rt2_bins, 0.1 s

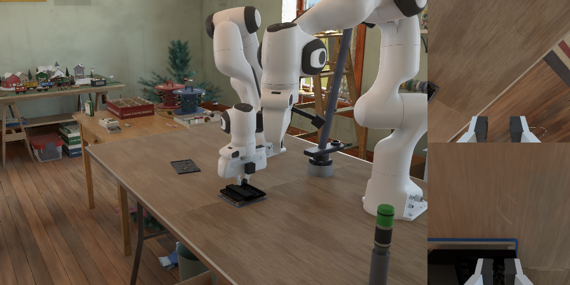R 357 -38 35, 1 0 -100, -100 -3 -1, 11. L 558 391 321, 0 0 -100, 74 67 1, 22. Camera 1202 1146 635, -50 -82 -30, -85 52 -2

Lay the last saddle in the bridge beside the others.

0 128 128 128 128 128 127 175 128 128 128 128 128 128 184
